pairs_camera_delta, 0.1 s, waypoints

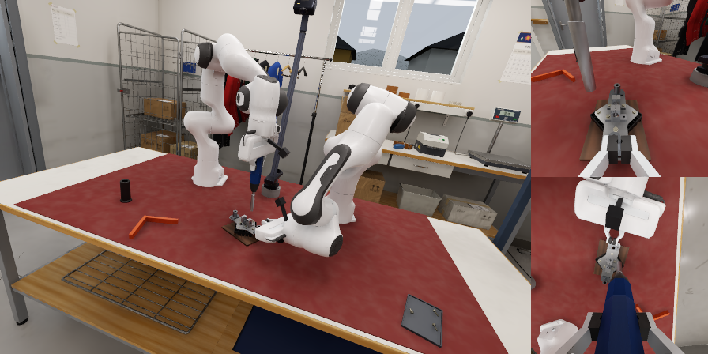R -29 -41 885, -13 93 34, -47 25 -84, 34. L 5 167 951, -73 -13 67, 68 -17 71, 3. Camera 576, 13 -93 -35

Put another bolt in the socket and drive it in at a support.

R: position x=+31 y=-27 z=-67 rotation rx=+1.4 ry=-8.3 rz=-3.0 grip=-10 | L: position x=+59 y=+8 z=-59 rotation rx=-9.8 ry=+1.7 rz=-4.7 grip=+12
